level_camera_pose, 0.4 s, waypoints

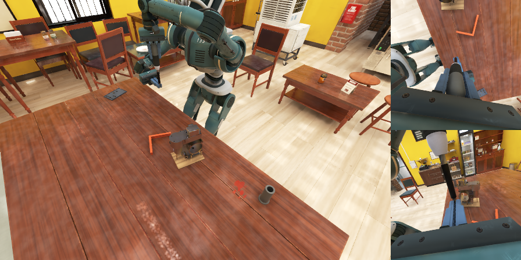R -200 503 873, 65 15 -74, -75 0 -66, 3. L -193 337 864, 0 100 -1, -98 0 -20, 30. Base. Camera 766, 0 70 72, 100 -1 0
R450626468565515426425500434003 L452584466500600499402500480030 B500500500

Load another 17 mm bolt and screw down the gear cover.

R451625468565515426425500434000 L452584466500600499402500480000 B500501500
